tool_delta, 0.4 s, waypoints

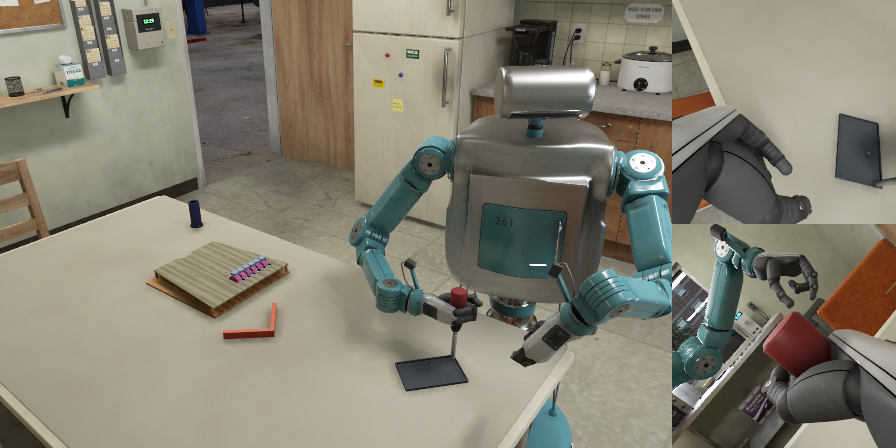R 320 756 1132, 98 -1 18, 18 6 -98, 0, tips 34 65 102, 20 39 66, 5 39 65. L 353 721 930, -9 68 73, 67 -50 55, 14, tips 15 -26 124, 15 -68 125, 7 -44 74. Base. Camera 899, -1 43 90, 100 3 0

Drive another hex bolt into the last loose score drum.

R498500500500499500500t500501500i501509492m500508493 L500500500500500500499t500500500i500500500m500500500
